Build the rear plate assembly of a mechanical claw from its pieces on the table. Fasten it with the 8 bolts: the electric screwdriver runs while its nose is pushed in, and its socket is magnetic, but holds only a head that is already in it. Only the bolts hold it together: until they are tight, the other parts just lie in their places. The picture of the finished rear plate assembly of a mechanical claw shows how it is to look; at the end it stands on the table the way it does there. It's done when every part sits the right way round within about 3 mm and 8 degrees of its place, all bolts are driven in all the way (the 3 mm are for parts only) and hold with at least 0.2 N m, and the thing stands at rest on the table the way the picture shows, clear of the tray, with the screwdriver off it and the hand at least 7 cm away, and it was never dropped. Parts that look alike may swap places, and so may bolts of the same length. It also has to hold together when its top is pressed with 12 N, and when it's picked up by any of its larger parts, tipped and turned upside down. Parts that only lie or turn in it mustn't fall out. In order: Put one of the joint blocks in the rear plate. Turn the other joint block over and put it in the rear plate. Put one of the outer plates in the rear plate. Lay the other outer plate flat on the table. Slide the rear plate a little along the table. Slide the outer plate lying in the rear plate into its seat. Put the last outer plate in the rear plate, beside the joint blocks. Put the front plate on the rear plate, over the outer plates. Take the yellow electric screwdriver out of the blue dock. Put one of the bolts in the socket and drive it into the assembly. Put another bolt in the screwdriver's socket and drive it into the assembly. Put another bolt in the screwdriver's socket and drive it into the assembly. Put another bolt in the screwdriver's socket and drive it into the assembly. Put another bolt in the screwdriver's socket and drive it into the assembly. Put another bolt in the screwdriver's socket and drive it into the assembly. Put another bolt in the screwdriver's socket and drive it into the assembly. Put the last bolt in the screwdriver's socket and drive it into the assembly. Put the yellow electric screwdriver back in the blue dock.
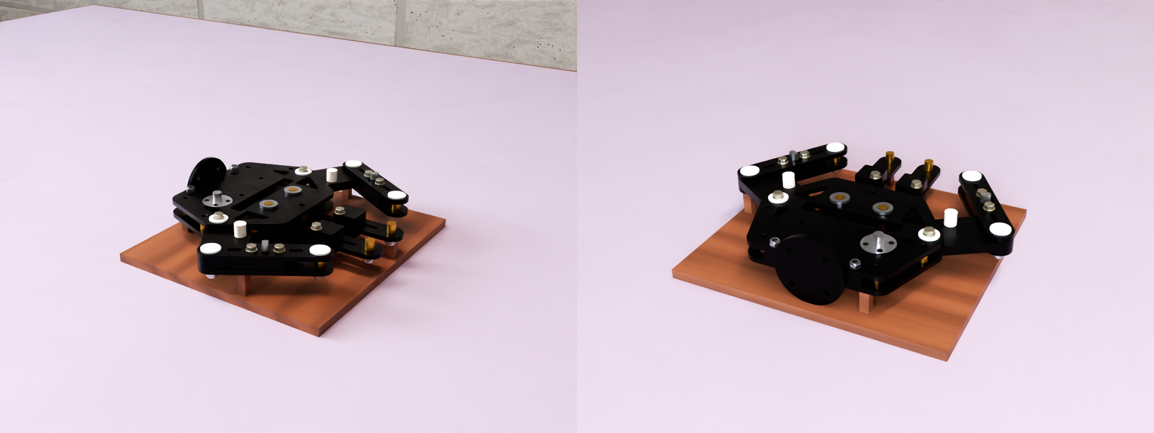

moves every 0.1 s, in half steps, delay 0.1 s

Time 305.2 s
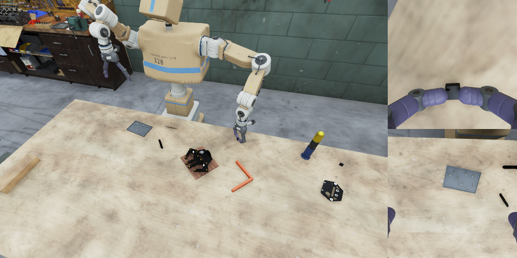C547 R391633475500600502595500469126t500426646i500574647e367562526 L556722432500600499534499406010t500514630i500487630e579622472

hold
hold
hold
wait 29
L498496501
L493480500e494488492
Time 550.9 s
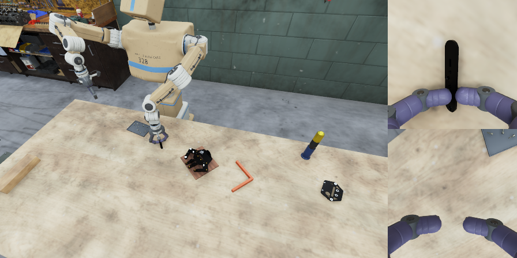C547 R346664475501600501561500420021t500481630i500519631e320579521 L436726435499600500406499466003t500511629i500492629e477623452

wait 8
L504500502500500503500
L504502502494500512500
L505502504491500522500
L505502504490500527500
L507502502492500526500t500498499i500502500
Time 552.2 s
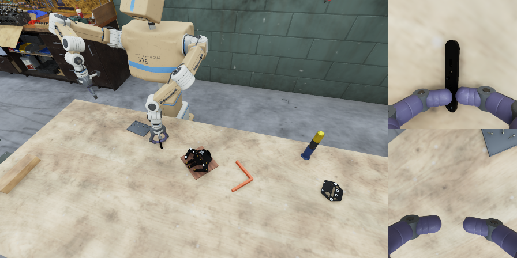C547 R346664475501600501561500420021t500481630i500519631e320579521 L436726435489599496407488466003t500512629i500492628e487622449

L508500504t500499500i500500501
L511498504t500501500i500498501
L514498505t500502500i500497501
L514498505t500501499i500498500
L511496504t500502500i500496501
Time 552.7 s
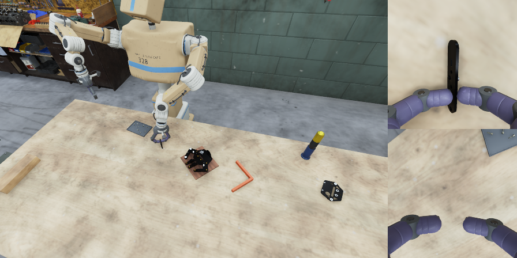C547 R346664475501600501561500420021t500481630i500519631e320579521 L438726435480598493408479467006t500514630i500491628e494622448

L510496503t500505500i500492501
L508494504t500505501i500491502
L506494505
L505490504
L504488502500500497500t500501500
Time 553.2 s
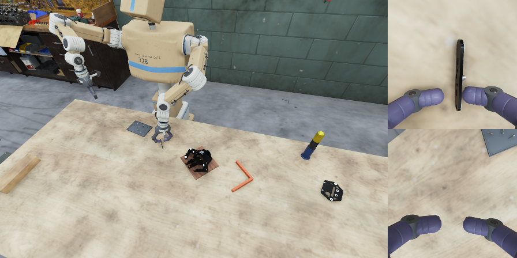C547 R346664475501600501561500420021t500481630i500519631e320579521 L440726436480598493408479467020t500519630i500482630e496621447

L501482502503500488500
L500480497509500478500
L501480482510500473500
L500484473508500477500
L500488483505500486500
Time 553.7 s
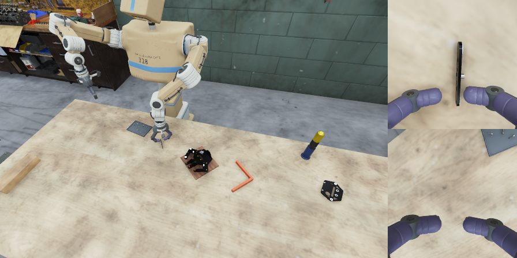C547 R346664475501600501561500420021t500481630i500519631e320579521 L440722433495600498406495466021t500520630i500482630e483619450

L502494496
hold
hold
hold
hold
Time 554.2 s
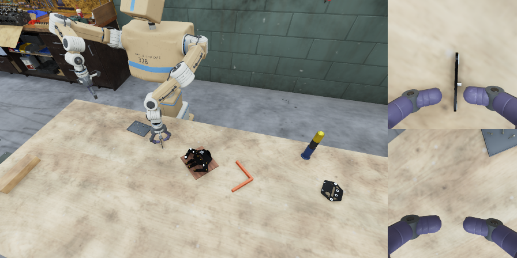C547 R346664475501600501561500420021t500481630i500519631e320579521 L440721432499600500406499466021t500520630i500482630e481618450

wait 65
L500500507500502500500
L495504514500506500500
L493504518500510500500
L493504518500510500500
L495510514
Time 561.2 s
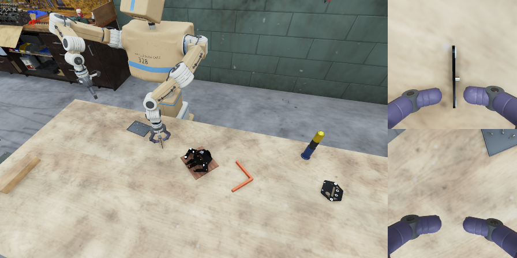C547 R346664475501600501561500420021t500481630i500519631e320579521 L438722435499600500404499471021t500520630i500482630e480619451

L499518506
L501518502
L502514503
L502508503
L503502500
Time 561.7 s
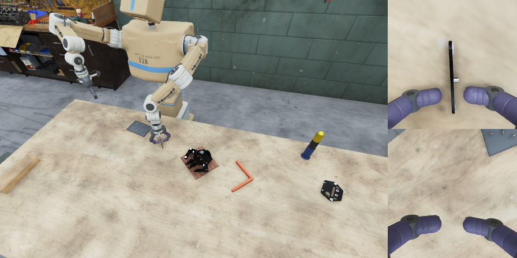C547 R346664475501600501561500420021t500481630i500519631e320579521 L438727435499600500404499472021t500520630i500482630e479622451

L503500500
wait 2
Lt500498500i500502500
Lt500497499i500503499
Lt500496498i500506497
Lt500495498i500507497
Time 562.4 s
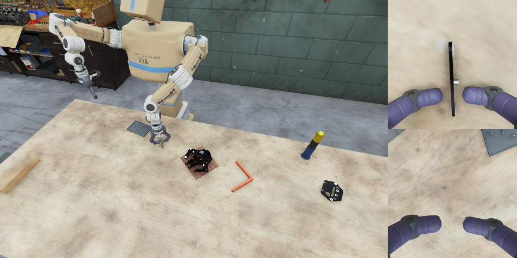C547 R346664475501600501561500420021t500481630i500519631e320579521 L438727435499600500404499472017t500517629i500484630e479623451

Li500506498
Lt500497499i500504499
Lt500498500
Lt500497500i500503500
Lt500497500i500503500
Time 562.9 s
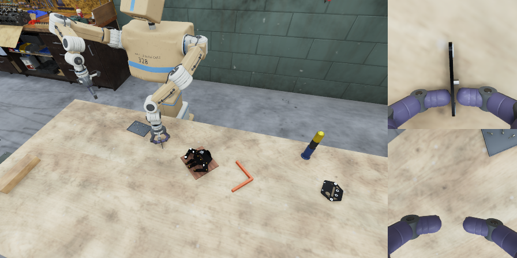C547 R346664475501600501561500420021t500481630i500519631e320579521 L438727435499600500404499472004t500512628i500491627e479623451

Lt500497500i500504500
Lt500497499i500504499
Lt500496499
L501496502i500504499
hold
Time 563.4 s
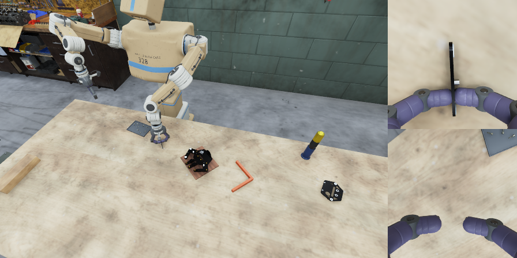C547 R346664475501600501561500420021t500481630i500519631e320579521 L438727435499600500404499472000t500509628i500493628e479623451

L502496503t500497499i500505498
L504496502t500496499
hold
Li500506497
hold
Lt500496498
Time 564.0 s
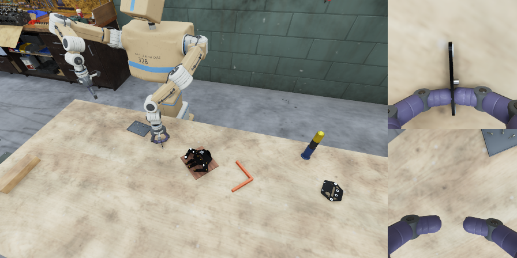C547 R346664475501600501561500420021t500481630i500519631e320579521 L438727435499600500404499472000t500508629i500493629e479622451

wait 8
Li500507497
hold
L502498503496500508500
L504498502494500519500
L504500502492500526500
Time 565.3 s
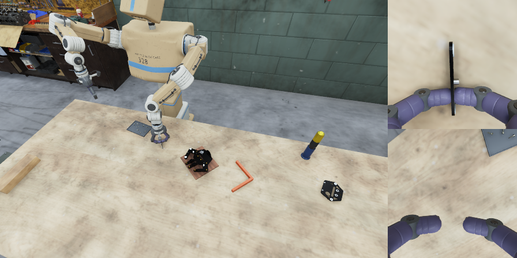C547 R346664475501600501561500420021t500481630i500519631e320579521 L438727435493600498404493472000t500508629i500493629e484622450

L505500504492500529500t500497498i500506497
L508498504496500521500t500499500i500502499
L508496504t500501500i500499500
L508496504t500503500i500497500
L509496506t500500499i500500499
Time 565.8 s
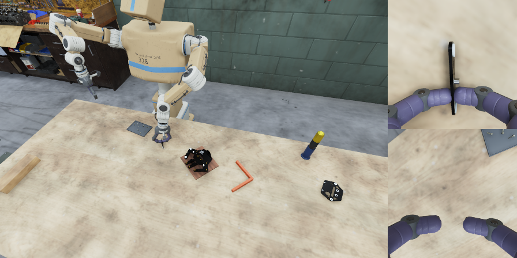C547 R346664475501600501561500420021t500481630i500519631e320579521 L439727436479598494406479473002t500510629i500492629e495622447

L511496504t500502500i500498500
L510494503t500503500i500497500
L510494503t500509501i500491501
L508496504i500491501
L505494504
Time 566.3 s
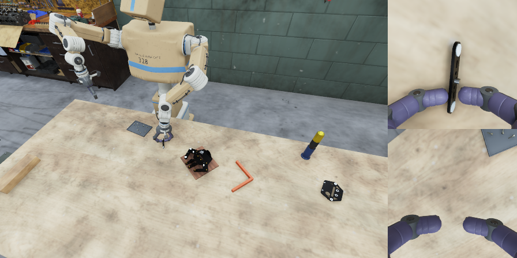C547 R346664475501600501561500420021t500481630i500519631e320579521 L441726436479598494406479472013t500516630i500486630e497622447

L502490503
L501484502501500492500
L500480500506500481500
L499478488507500472500
L501480474507500472500
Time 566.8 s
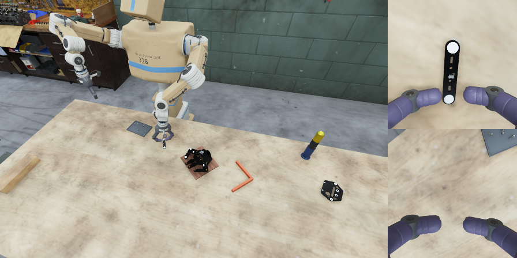C547 R346664475501600501561500420021t500481630i500519631e320579521 L442723435491600497404490472021t500519630i500481630e489619448

L502486479506500481500
hold
hold
hold
hold
